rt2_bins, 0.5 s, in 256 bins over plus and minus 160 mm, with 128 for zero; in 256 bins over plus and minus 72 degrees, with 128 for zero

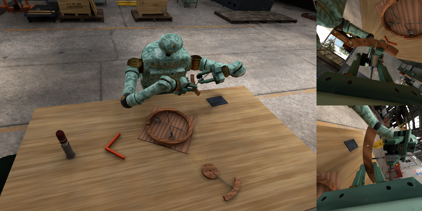R 520 68 1027, -12 93 -33, 23 35 91, 23. L 511 108 1089, -13 -94 -32, 93 0 -38, 46. Base. Camera 1286 -383 1631, -71 22 -66, 24 97 6

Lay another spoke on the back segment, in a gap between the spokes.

0 128 128 128 128 128 128 255 128 128 128 128 128 128 79 128 128 128
